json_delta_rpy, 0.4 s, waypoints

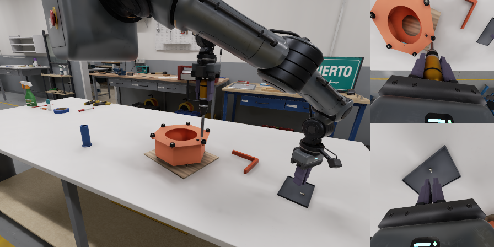R 512 -473 809, 1 5 -100, -96 28 0, 9. L 338 -144 1078, 0 0 -100, 26 -97 0, 35. Base. Camera -178 -644 1221, 61 72 -33, 77 -64 2

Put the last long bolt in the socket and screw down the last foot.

{"right": {"position": {"x": -0.1, "y": 0.1, "z": -7.0}, "rotation": {"roll": -0.3, "pitch": -0.3, "yaw": -0.3}}, "left": {"position": {"x": 0.4, "y": 0.3, "z": 1.2}, "grip": 0.00}, "base": {"forward": 0.0, "left": -0.1, "turn_left": 0.0}}
